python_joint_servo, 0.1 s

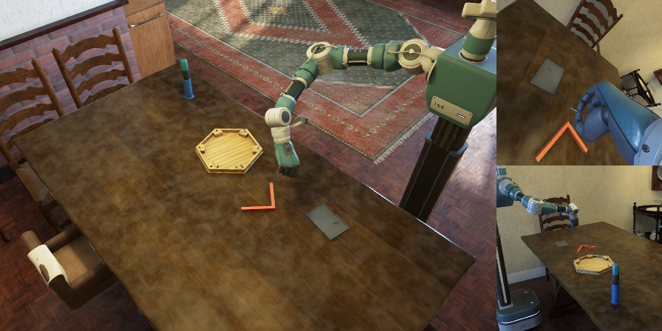R joints 42 69 -57 88 106 -56 -69, 502 -316 924, 8 -4 -100, 32 95 -2, 0, tips 18 41 105, 20 54 107, 7 45 63, -11 43 56, -22 41 51. Torso joints 793. Base. Camera 1261 322 2011, -46 -52 -72, -73 68 -2
arm.servo_j([0.738, 1.202, -0.990, 1.545, 1.857, -0.973, -1.213])
arm.gripper.move(0.000)
arm.move_thumb(0.018, 0.041, 0.105)
arm.move_index(0.020, 0.054, 0.107)
arm.move_middle(0.007, 0.045, 0.063)
arm.move_ring(-0.011, 0.043, 0.056)
arm.move_little(-0.022, 0.041, 0.051)
torso.move(0.793)
base.move(0.000, 0.000, 0.000)

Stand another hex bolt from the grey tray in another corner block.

arm.servo_j([0.741, 1.260, -0.967, 1.600, 1.815, -0.900, -1.149])
arm.move_thumb(0.019, 0.045, 0.103)
arm.move_index(0.020, 0.050, 0.105)
